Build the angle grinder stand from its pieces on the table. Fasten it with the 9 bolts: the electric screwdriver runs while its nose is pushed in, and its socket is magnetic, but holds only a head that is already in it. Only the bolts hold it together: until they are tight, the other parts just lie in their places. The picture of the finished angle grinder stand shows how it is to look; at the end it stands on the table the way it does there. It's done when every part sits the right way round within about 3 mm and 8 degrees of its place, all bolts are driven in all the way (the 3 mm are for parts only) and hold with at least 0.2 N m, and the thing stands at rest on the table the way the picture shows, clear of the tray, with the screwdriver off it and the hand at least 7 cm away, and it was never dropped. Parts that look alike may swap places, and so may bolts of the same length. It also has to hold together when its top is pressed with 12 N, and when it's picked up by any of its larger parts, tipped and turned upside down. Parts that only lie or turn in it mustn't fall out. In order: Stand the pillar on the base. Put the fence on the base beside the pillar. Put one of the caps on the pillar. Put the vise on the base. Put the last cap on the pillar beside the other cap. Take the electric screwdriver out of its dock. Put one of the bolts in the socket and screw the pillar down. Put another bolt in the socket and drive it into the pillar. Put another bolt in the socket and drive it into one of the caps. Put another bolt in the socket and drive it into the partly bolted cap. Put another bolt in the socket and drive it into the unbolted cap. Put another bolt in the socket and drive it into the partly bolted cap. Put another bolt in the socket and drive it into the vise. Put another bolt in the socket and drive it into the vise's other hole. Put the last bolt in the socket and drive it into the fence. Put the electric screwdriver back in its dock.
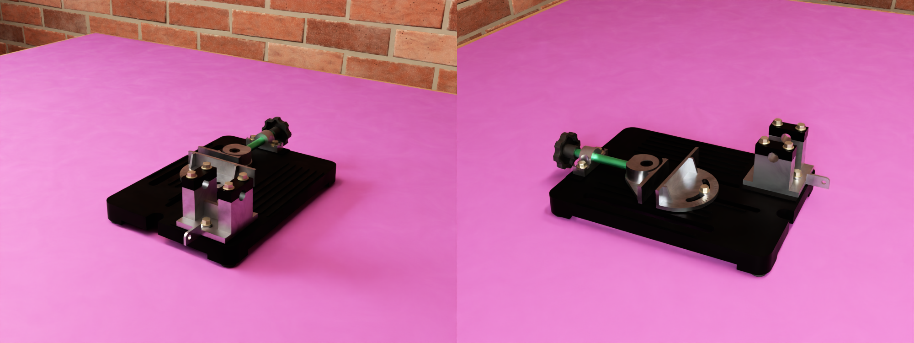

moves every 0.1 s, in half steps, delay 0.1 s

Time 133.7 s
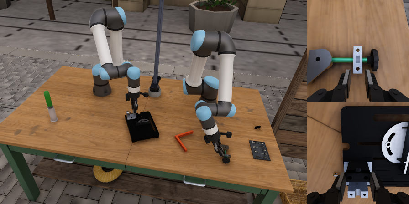C537 R477745554499600500528500404039 L608757473547586481478490403024

L504508500
L504506500
hold
hold
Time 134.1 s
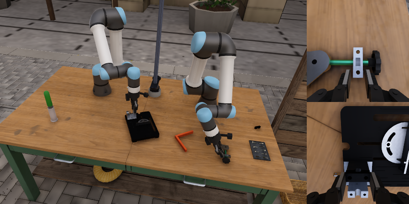C537 R477745554499600500528500404039 L609758473547586480478490403024

L500500500500500500476
hold
hold
hold
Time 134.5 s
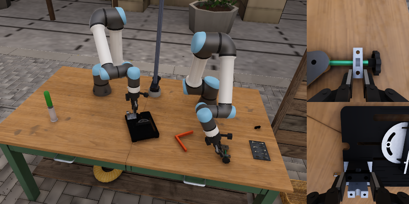C537 R477745554499600500528500404039 L609758473547586480478490403015

hold
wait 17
R500500500500500500514 L500498500
R500500500500500500509 L500492500
L500484500
